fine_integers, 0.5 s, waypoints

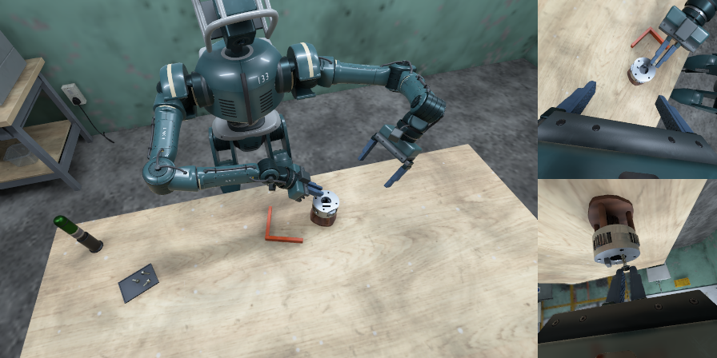R 395 177 141, 11 78 -62, -99 14 0, 10. L 443 321 269, 13 -48 -87, -97 -26 0, 104. Base. Camera 873 -53 907, -59 8 -80, 21 98 -5
39463,17715,14087,-15443,17772,7462,1039,44269,32058,26893,21954,-16818,5910,10431,0,0,0

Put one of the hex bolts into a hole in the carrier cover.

39505,17910,13687,-15426,17794,7472,0,44284,32075,26940,21955,-16816,5909,10431,0,12,0
